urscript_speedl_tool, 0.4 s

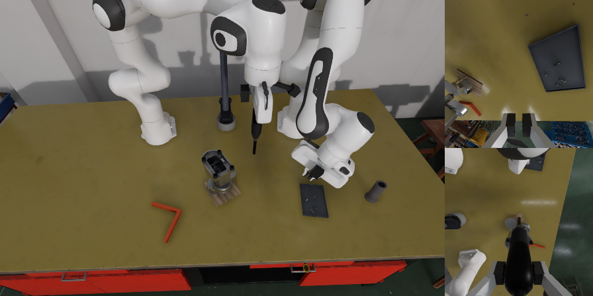R 85 450 550, -1 100 0, 2 0 -100, 33. L 288 736 517, -38 93 0, 78 32 -53, 8. Camera 884, -3 74 67, 100 4 0

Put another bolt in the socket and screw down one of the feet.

speedl(in_tool([0.000, 0.000, 0.000, 0.00, 0.00, 0.00]), a=5) # right
rq_move(254) # right
speedl(in_tool([0.036, 0.092, 0.107, -0.36, 0.38, 0.92]), a=5) # left
rq_move(226) # left
